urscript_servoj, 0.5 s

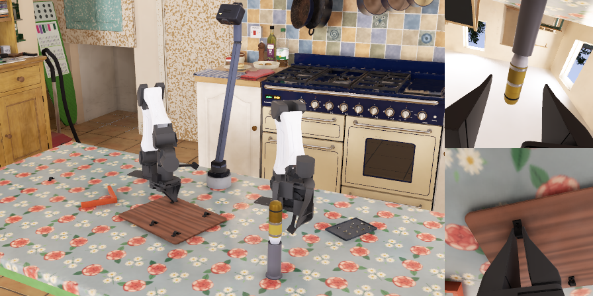R joints 48 15 110 54 93 62, 247 -50 785, 6 -1 -100, 25 97 0, 11. L joints -38 0 151 -58 55 -1, 438 470 892, 100 5 -4, -5 100 -1, 75. Camera 1764 1012 1600, -83 -47 -32, -49 87 -1
servoj([0.8332, 0.2551, 1.9154, 0.9379, 1.6237, 1.0860]) # right
rq_move(218) # right
servoj([-0.6601, -0.0078, 2.6303, -1.0052, 0.9579, -0.0172]) # left
rq_move(1) # left

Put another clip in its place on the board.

servoj([0.8333, 0.2584, 1.9125, 0.9405, 1.6236, 1.0859]) # right
rq_move(180) # right
servoj([-0.6609, -0.0081, 2.6313, -1.0056, 0.9575, -0.0174]) # left
